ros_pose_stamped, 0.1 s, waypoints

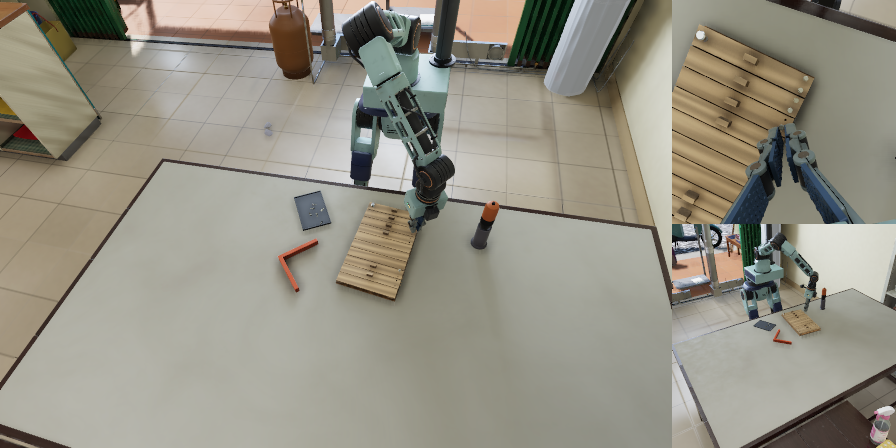R 479 128 66, -15 -10 -98, -54 84 0, 6. Base. Camera 1201 130 1025, -57 -20 -80, -23 97 -8
pose: {position: {x: 0.4791, y: 0.1277, z: 0.0661}, orientation: {x: 0.278, y: -0.956, z: 0.027, w: 0.086}}
gripper: {position: 0.0059}
base: {forward: 0.0000, left: 0.0000, turn_left: 0.000}

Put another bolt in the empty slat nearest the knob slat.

pose: {position: {x: 0.4801, y: 0.1317, z: 0.0591}, orientation: {x: 0.273, y: -0.957, z: 0.027, w: 0.090}}
gripper: {position: 0.0000}
